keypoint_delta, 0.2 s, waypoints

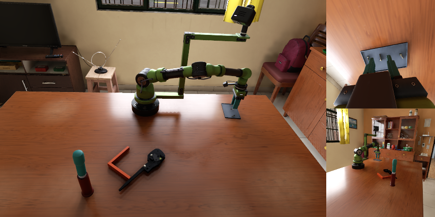R 485 754 1048, -1 100 0, -7 0 -100, 36. Camera 797, 3 61 79, 100 -5 0

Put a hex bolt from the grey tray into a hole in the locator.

R489509502498500481501500521
